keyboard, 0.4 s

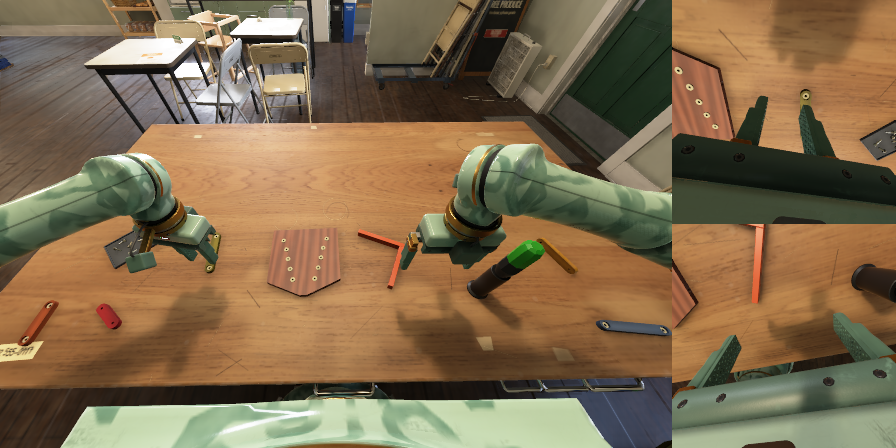R 192 387 200, 0 100 0, 100 0 1, 110. L -287 424 233, 0 100 0, -99 0 16, 38. Base. Camera 545, 0 80 60, 100 0 0

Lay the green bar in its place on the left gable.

R> d11 r2 w3 q3 L> a5 f6 w9 q2
